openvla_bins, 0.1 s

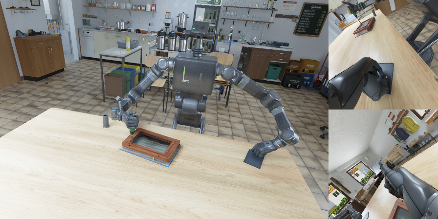R -115 53 1097, 99 6 -9, -11 29 -95, 0, tips 66 95 79, 23 37 65, 6 32 60, -11 30 59, -27 35 68. L 589 286 1241, -8 77 63, 99 10 0, 4, tips 17 -33 107, 18 -61 108, 7 -43 74, -10 -41 66, -21 -39 59. Base. Camera 779, 7 -89 -45

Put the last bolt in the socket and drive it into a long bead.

128 128 128 128 128 128 0 128 128 128 128 128 128 128 128 128 128 128 128 128 128 128 128 129 129 128 128 128 9 128 128 128 128 128 128 128 128 128 128 128 128 128 128 128 128 128 128
